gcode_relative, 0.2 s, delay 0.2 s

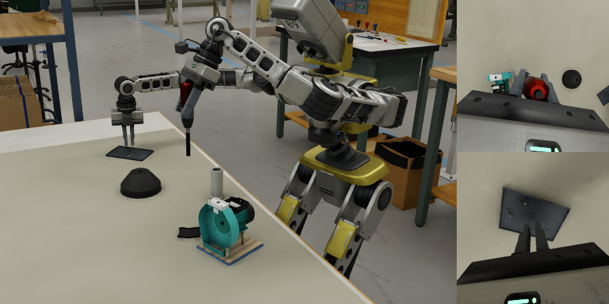R 372 -603 50, -1 0 -100, -86 51 0, 11. L 547 -44 343, 47 -13 -87, -28 -96 0, 30. Base. Camera 1278 920 724, -62 -68 -38, -74 67 1

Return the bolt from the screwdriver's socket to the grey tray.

T2 G91 G1 X-28.0 Y-15.8 Z-15.5 A0.5 B1.0 C-8.4 S20.0
